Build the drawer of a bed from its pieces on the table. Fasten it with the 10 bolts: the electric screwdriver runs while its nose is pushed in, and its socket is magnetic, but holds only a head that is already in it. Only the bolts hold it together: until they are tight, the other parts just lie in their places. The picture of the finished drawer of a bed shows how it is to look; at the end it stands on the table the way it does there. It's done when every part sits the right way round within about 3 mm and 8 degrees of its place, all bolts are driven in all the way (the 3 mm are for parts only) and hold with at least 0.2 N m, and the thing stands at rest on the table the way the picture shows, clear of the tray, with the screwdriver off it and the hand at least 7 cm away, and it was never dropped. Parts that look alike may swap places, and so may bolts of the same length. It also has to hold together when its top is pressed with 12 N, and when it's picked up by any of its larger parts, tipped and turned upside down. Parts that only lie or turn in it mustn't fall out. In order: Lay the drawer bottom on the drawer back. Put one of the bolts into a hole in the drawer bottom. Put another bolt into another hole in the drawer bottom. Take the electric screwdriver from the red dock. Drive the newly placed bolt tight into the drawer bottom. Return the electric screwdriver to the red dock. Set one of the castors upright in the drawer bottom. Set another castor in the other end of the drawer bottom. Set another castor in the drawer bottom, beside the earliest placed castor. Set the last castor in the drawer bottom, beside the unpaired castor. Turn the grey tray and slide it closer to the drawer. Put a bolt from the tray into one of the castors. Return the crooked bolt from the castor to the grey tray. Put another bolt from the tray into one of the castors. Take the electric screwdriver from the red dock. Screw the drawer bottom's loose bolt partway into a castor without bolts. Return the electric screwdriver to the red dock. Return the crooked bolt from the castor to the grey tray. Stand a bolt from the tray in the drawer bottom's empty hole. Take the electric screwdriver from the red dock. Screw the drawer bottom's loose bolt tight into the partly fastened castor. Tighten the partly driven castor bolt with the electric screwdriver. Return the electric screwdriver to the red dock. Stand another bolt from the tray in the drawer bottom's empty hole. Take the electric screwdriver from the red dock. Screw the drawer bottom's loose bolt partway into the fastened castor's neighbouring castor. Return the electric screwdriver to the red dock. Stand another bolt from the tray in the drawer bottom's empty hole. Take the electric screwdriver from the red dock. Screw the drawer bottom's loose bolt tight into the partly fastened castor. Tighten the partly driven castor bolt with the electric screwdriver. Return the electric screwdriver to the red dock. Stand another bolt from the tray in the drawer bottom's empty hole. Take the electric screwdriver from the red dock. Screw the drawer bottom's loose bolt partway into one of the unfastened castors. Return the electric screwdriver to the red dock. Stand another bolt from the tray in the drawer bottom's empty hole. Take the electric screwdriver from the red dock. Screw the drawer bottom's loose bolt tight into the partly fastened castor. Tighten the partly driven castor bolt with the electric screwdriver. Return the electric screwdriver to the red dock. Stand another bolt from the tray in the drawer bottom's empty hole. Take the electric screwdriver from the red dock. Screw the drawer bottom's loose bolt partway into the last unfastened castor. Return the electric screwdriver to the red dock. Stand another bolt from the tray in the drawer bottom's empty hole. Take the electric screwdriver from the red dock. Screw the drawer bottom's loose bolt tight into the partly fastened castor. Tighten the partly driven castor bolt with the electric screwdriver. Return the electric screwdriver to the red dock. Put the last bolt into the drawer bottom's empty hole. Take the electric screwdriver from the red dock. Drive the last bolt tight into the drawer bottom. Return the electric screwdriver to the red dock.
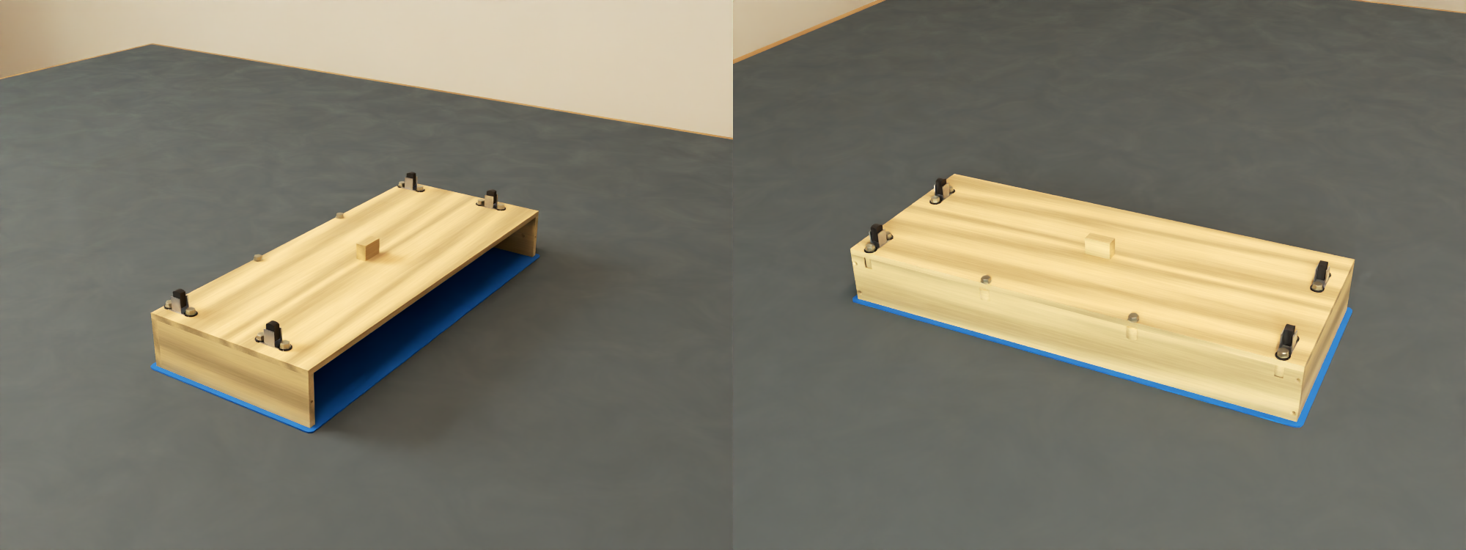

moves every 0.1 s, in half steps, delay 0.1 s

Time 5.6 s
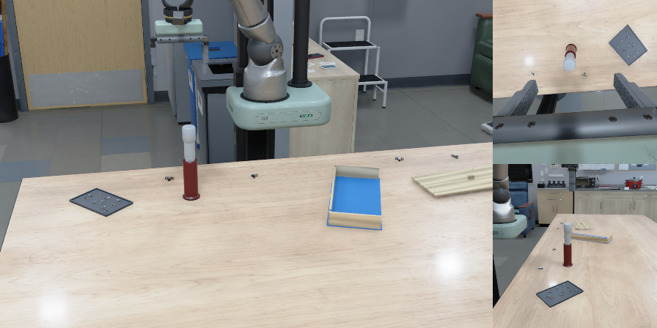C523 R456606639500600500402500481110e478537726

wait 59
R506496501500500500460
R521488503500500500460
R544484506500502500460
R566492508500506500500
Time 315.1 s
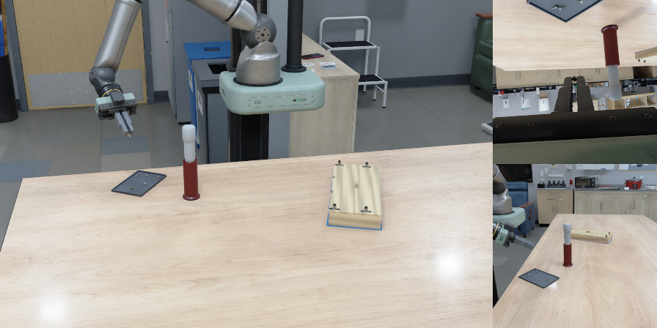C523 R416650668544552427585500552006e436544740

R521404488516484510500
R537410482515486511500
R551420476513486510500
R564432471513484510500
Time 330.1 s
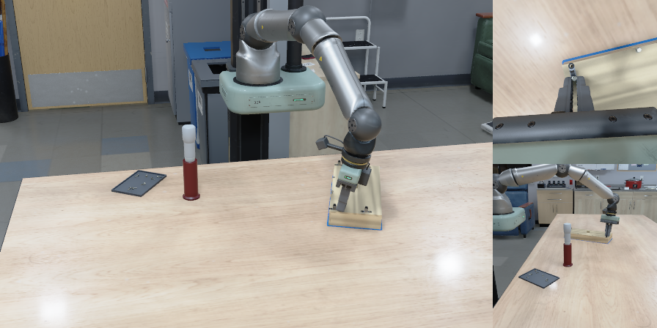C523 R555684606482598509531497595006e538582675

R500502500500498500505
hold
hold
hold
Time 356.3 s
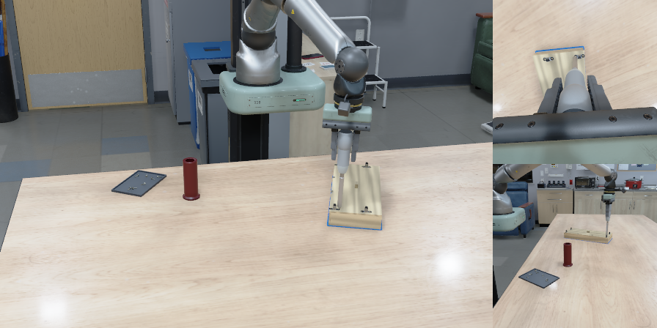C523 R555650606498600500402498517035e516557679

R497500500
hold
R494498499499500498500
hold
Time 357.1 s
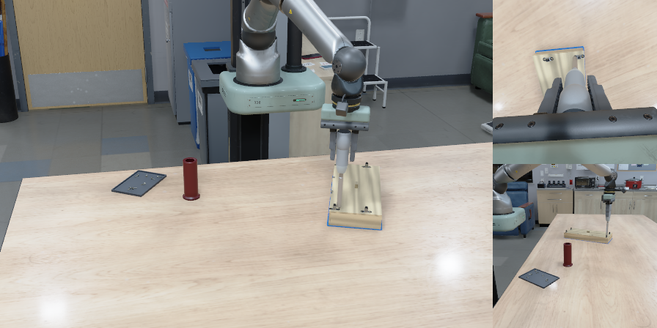C523 R554650606500600500402500518035e514557679

R497502500500540503500
R498502501500560503500
R497502500501574502500
R498502501501582502500
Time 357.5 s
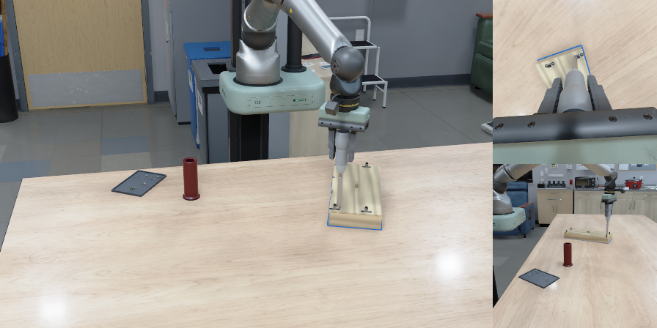C523 R554650606500600500415500552035e517556680

R498502501500578503500
R498504501500564503500e514500504
R498504501500544503500
R497502500501520502500
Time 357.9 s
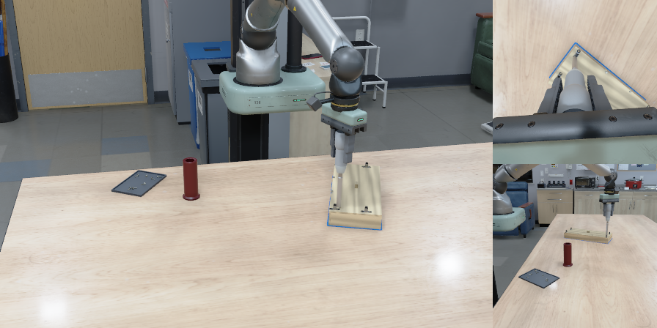C523 R554650606500600500453500588035e520555682

hold
R500502500500500503500
hold
hold
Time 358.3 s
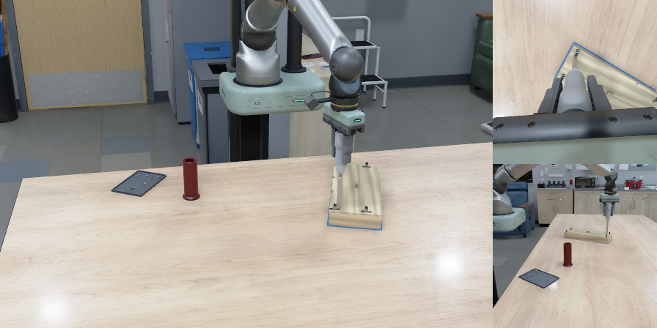C523 R554650606500600500458500591035e520555682

R497502500
hold
hold
hold
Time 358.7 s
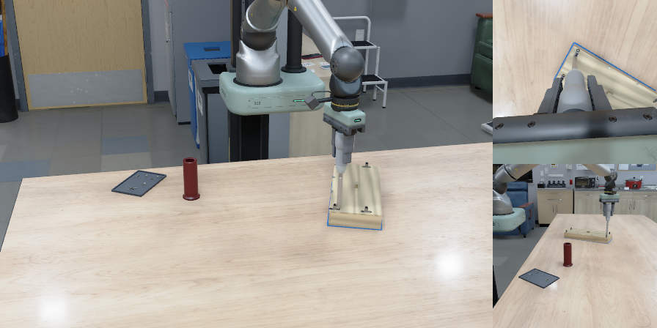C523 R554650606500600500458500591035e520555682

hold
hold
hold
hold
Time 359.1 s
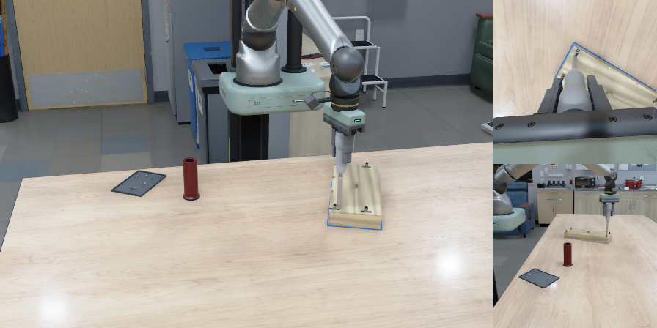C523 R554650606500600500458500591035e520555682

hold
hold
hold
hold
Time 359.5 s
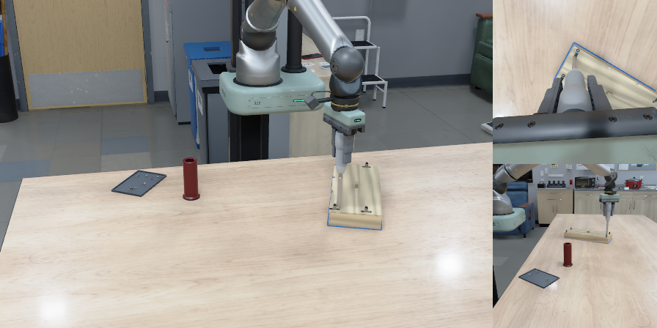C523 R554650606500600500458500591035e520555682

hold
hold
hold
hold
hold
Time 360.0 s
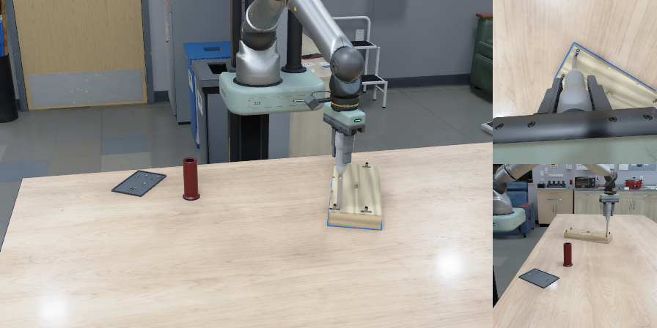C523 R554650606500600500458500591035e520555682

hold
hold
hold
hold
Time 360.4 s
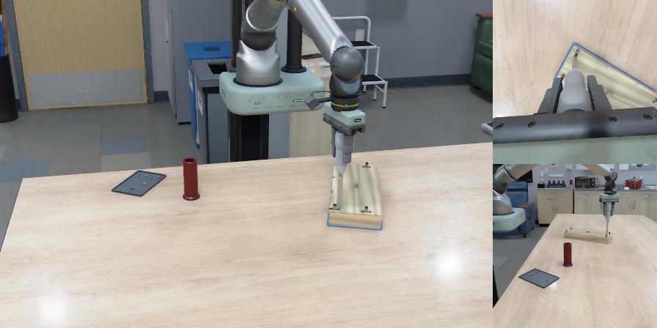C523 R554650606500600500458500591035e520555682

hold
hold
hold
hold
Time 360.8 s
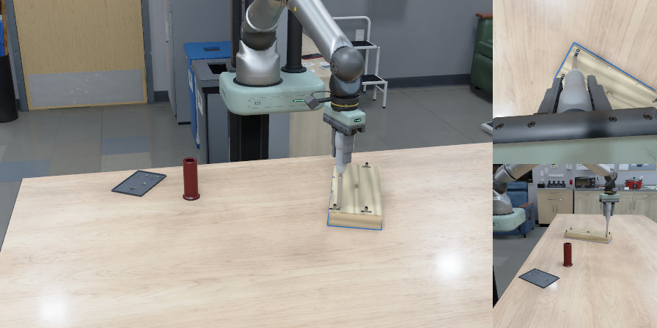C523 R554650606500600500458500591035e520555682

hold
hold
hold
R497504500
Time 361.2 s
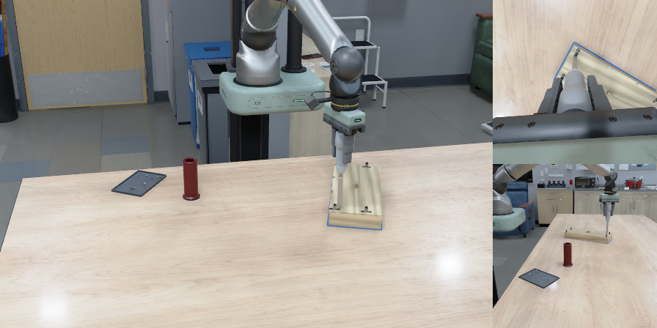C523 R554650606500600500458500591035e520555682

R497508500
R497508500
R497508500
R497508500
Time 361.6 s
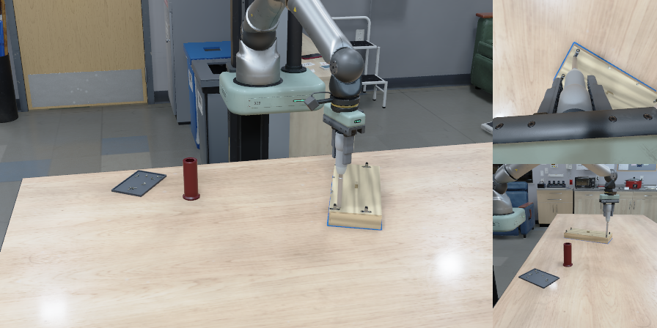C523 R554651606500600500458500591035e520555681

R496510501
hold
hold
hold
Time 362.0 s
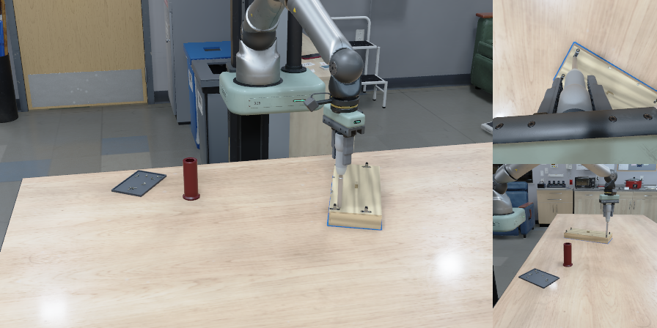C523 R554651606501600500458500591035e520555681

hold
R494508499
hold
R496508498
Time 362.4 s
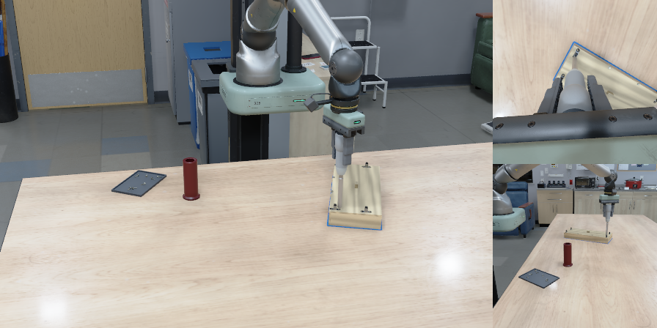C523 R554652606501600500458500591035e520555681

hold
hold
R497506500
hold
R496506498
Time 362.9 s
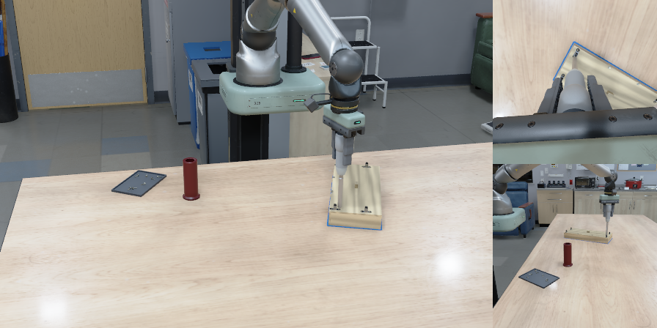C523 R554652606501600500458500591035e520555681

hold
hold
R496506498
R496502498
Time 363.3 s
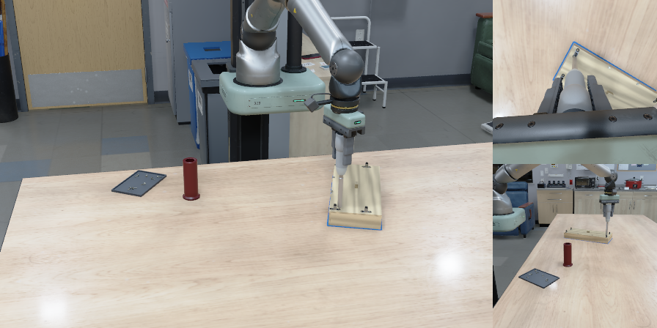C523 R554651606501600501458500591035e520556681

R496500498
hold
hold
hold
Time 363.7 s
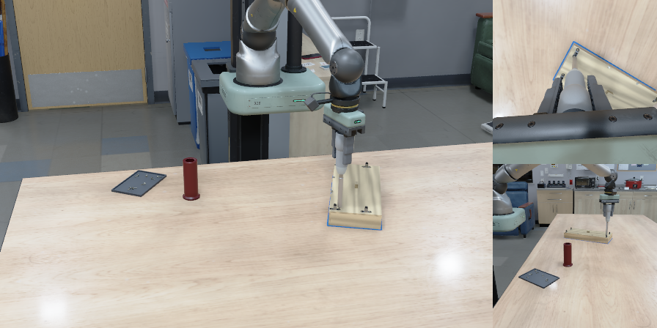C523 R554651606501600501458500591035e520555681

hold
hold
hold
hold
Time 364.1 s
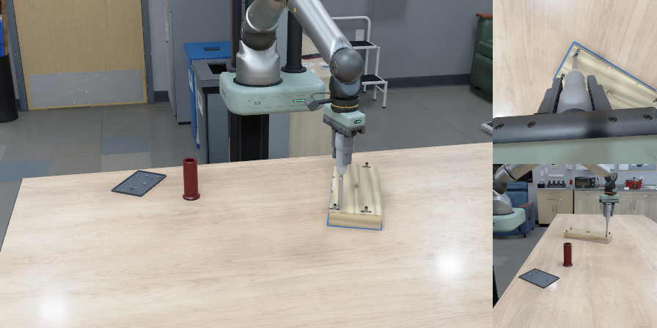C523 R554651606501600501458500591035e520555681

hold
hold
hold
hold
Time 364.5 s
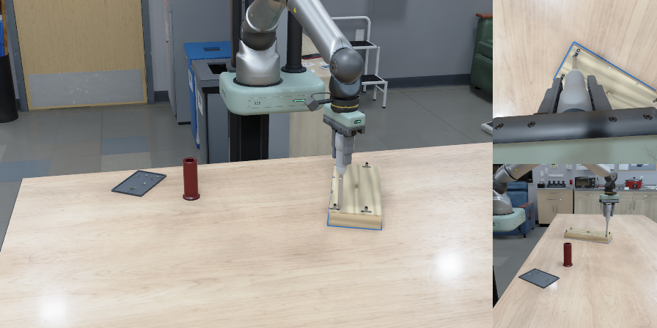C523 R554651606501600501458500591035e520555681

hold
hold
hold
hold
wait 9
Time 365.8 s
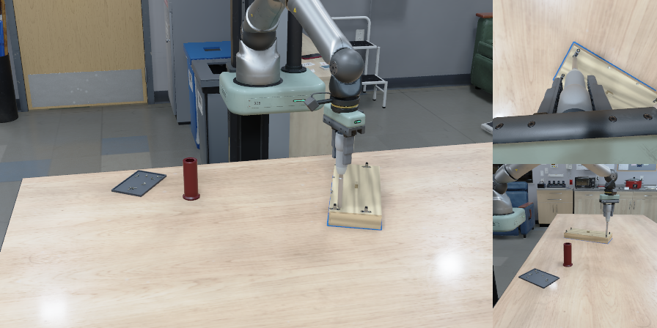C523 R554651606501600501458500591035e520555681

hold
hold
hold
hold
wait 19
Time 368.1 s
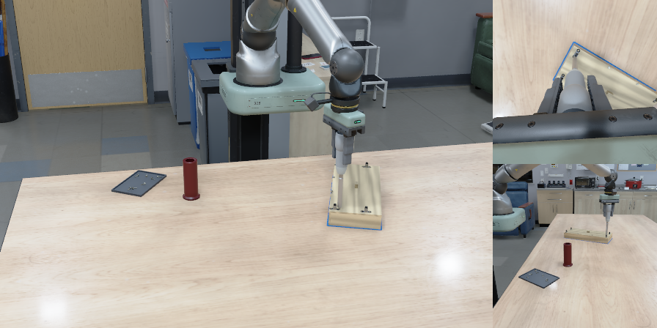C523 R554651606501600501458500591035e520555681

hold
hold
hold
hold
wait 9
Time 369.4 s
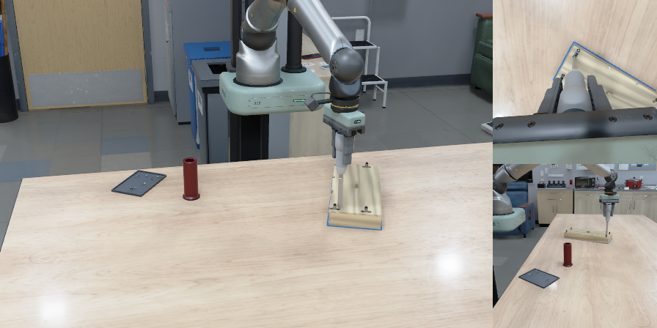C523 R554651606501600501458500591035e520555681

hold
hold
hold
hold
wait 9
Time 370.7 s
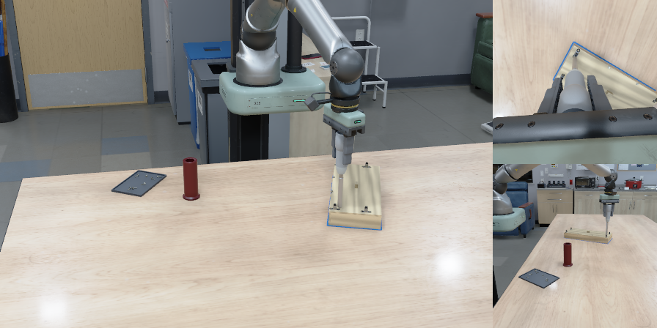C523 R554651606501600501458500591035e520555681

hold
hold
hold
R496504498
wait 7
R497502500
R501502502
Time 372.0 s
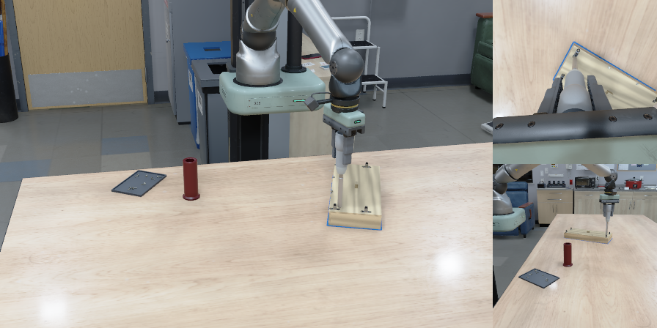C523 R554651606501600501458500591035e520555681

R501502502500492503500
R501500502500480503500
R500500500500470503500
R500500500500464500500
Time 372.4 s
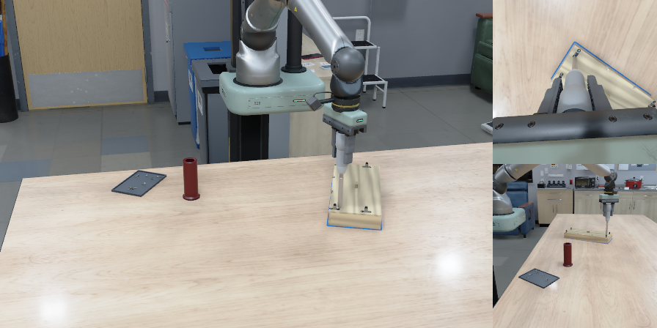C523 R555651607499600500446500584035e520555682

R498500501500464500500
R500502500500464500500
R500502500501464502500
R500502500501464502500
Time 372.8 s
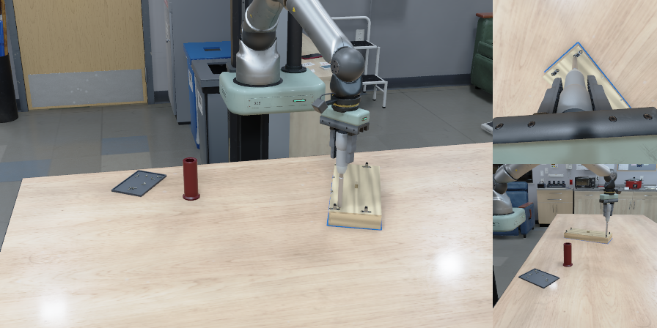C523 R554651607500600500425500566035e518556681

R500502500500464500500
R498502501500464500500
R500502500501464502500
R500500500501464502500
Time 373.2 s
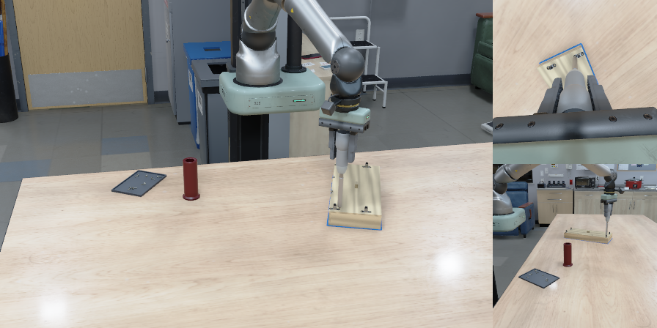C523 R555651607500600500410500543035e517556680

R498500501501464502500e488506495
R498500501500464500500
R498500501501464502500
R498498501501464502500
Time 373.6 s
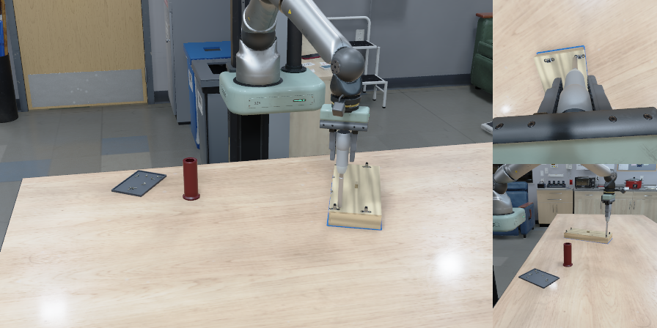C523 R555651607501600499401501516035e514557680

R498498501501464502500
R498498501501464502500
R498496501501464504500
R497496500500464503500
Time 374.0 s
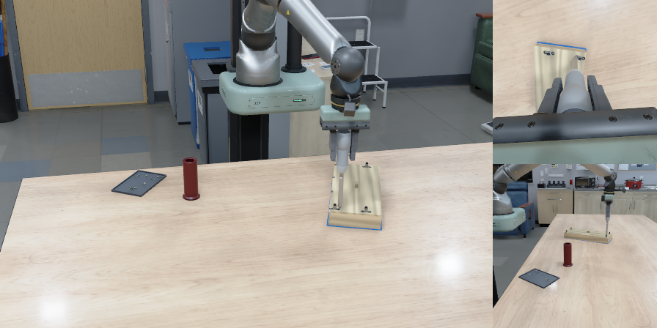C523 R555650606501600499400501492035e512557679

R497496500501466502500
R500496500501470502500
R501496502500476500500
R501496502500482500500
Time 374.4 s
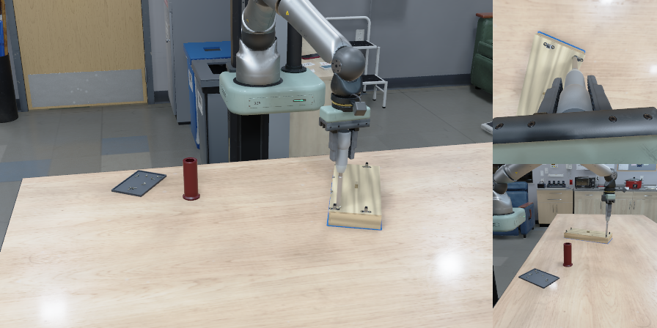C523 R554650607500600500406500466035e511558679

R502496499500488500500
hold
hold
hold
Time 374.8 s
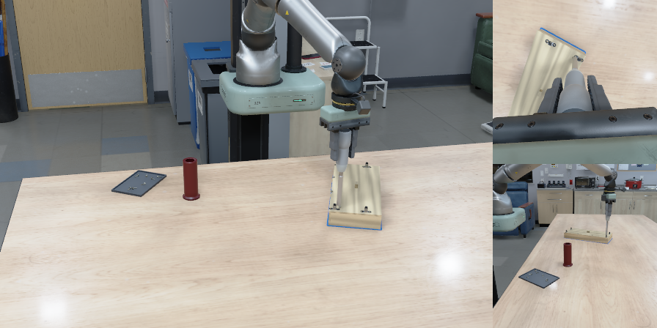C523 R554650606500600500408500461035e511558679

hold
hold
hold
hold
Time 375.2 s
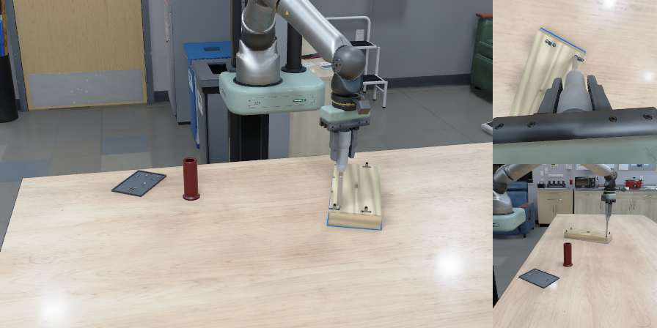C523 R554650606500600500408500461035e511558679

hold
hold
hold
hold
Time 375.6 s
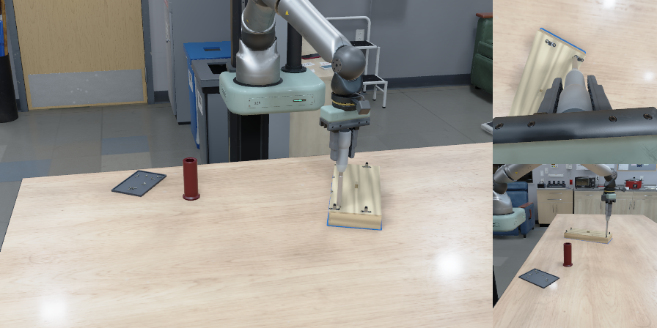C523 R554650606500600500408500461035e511558679

hold
hold
hold
hold
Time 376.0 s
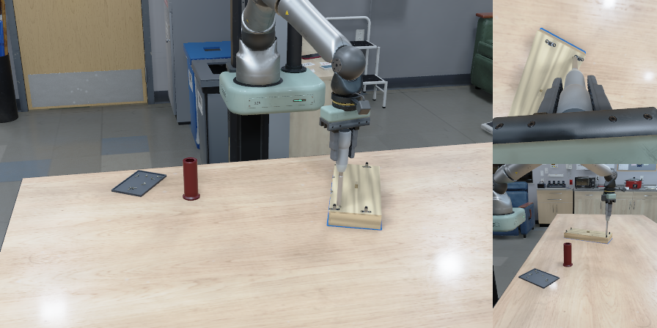C523 R554650606500600500408500461035e511558679

hold
hold
hold
hold
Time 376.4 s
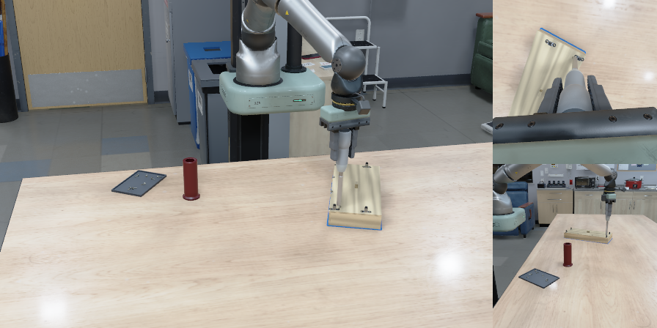C523 R554650606500600500408500461035e511558679

hold
hold
hold
hold
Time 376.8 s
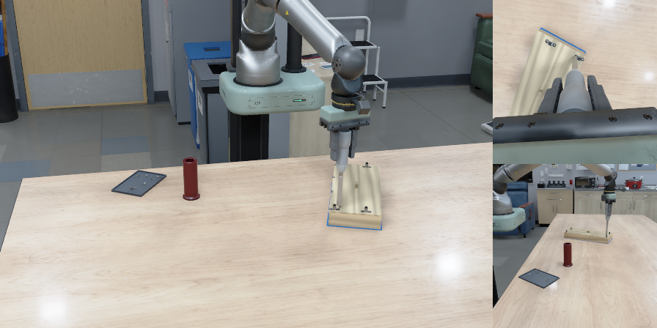C523 R554650606500600500408500461035e511558679

hold
hold
hold
hold
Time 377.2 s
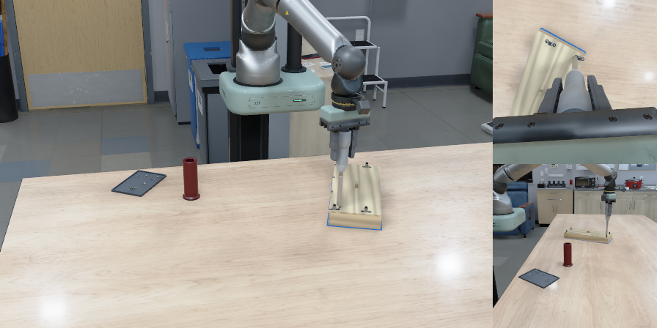C523 R554650606500600500408500461035e511558679

hold
hold
hold
hold
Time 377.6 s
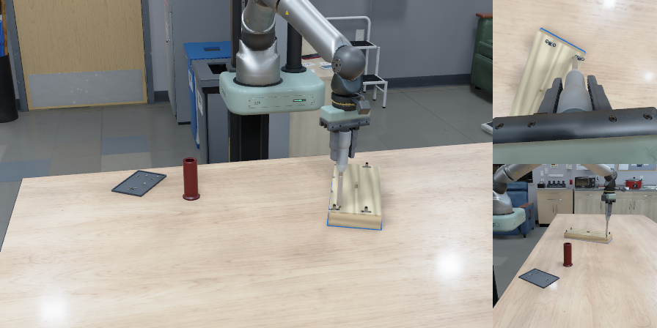C523 R554650606500600500408500461035e511558679

hold
hold
hold
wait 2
R501492494
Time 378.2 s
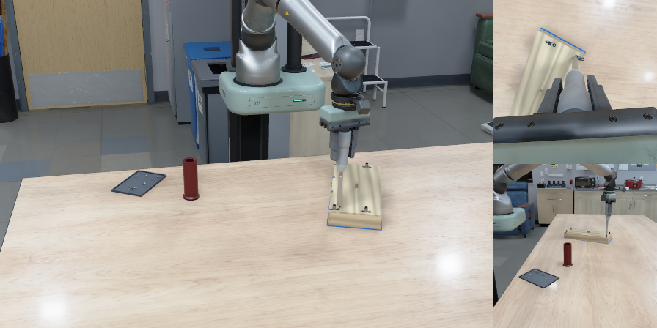C523 R554650606500600500408500461035e511558679

R504484486
R507484484
R507492484
hold
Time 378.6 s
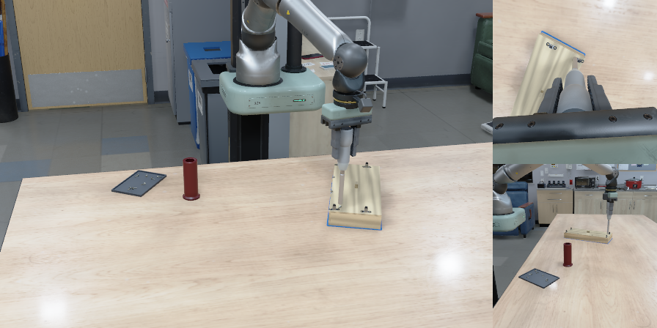C523 R555647604500600500408500461035e513560678

R500498497
hold
hold
hold
hold
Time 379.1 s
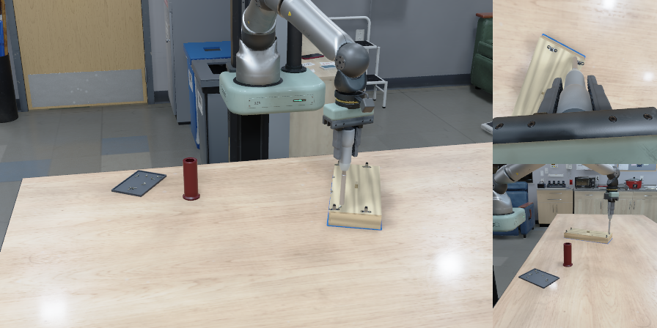C523 R556647603500600500408500461035e513560678

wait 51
R497494500
R490478503500502500500
R476464509500506500500
R457462520500514500500e464462522
R440468528500522500500
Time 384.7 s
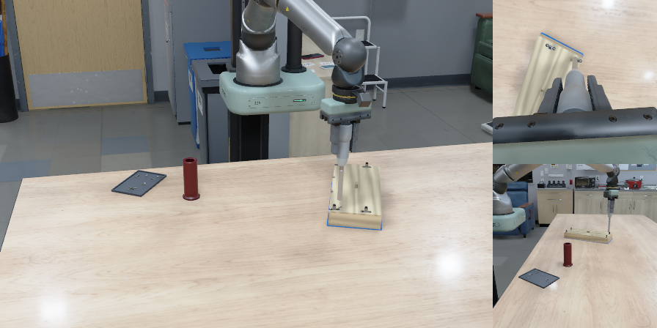C523 R552642604500600499407500464035e509555681

R430472532500530500500
R429476533500534500500
R430482532502536499500
R427486531503536500500
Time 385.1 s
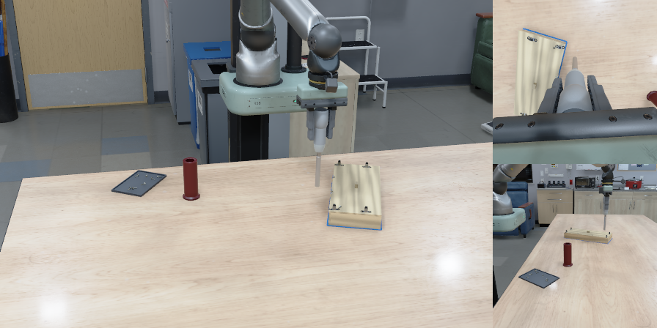C523 R537637611500600499401500487035e500544689

R429488533501534502500
R430488534500534500500
R427488534500536500500
R429490533500536500500
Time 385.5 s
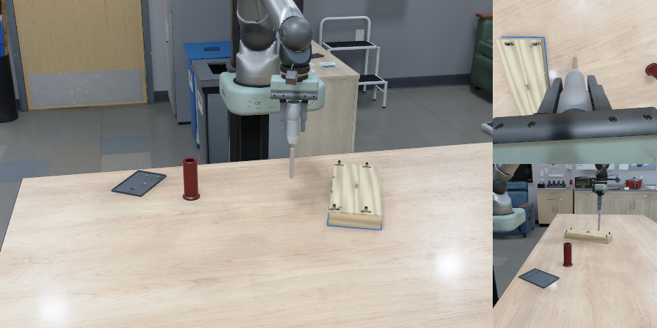C523 R521634618500600499401500514035e494536697

R431490533500534500500e474474534
R431488533500534500500
R429488530500536500500
R429490530501536502500
